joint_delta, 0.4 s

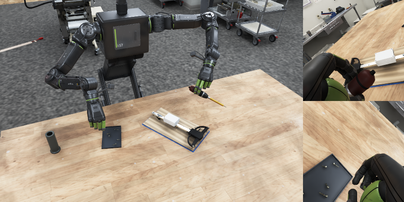R joints 37 47 -33 105 39 -78 34, 534 -281 74, 0 0 -100, 100 0 0, 2, tips 17 35 106, 18 59 108, 7 43 74, -10 40 66, -21 39 59. L joints 103 70 -119 101 -53 22 148, 519 255 144, 15 -31 -94, -76 57 -31, 26, tips 16 -27 124, 23 -68 125, 7 -68 125, -10 -43 56, -22 -42 51. Torso joints 360. Base. Camera 1403 -379 907, -73 30 -62, 38 93 1

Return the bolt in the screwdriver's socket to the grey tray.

R500500500501500500500501t500500500i500500500m500500500r500500500l500500500 L439511551495597376543485t501474491i499511497m499513495r499500500l501501501 B500500500
